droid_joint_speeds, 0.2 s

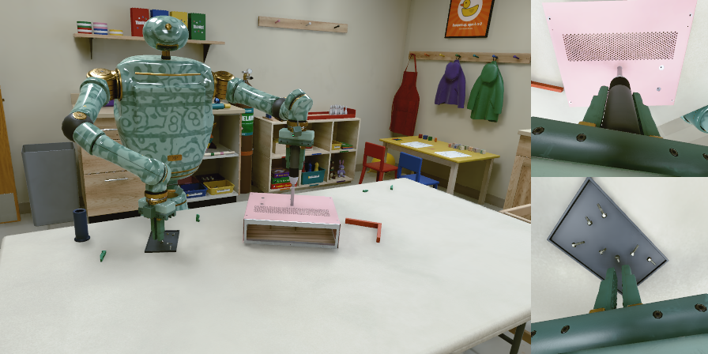R joints 76 26 -99 73 -126 80 -97, 522 -162 34, 1 0 -100, 81 59 1, 9. L joints 78 33 -57 67 114 -131 29, 591 291 243, 0 0 -100, -71 -71 0, 33. Torso joints 346. Base. Camera 1681 -419 600, -84 46 -30, 47 88 4

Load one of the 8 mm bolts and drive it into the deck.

[0.00, 0.00, 0.00, 0.01, 0.00, 0.00, 0.00, 0.91, 0.03, 0.01, -0.01, 0.00, 0.04, -0.03, 0.02, 1.00, 0.000, 0.000, 0.000, 0.00]
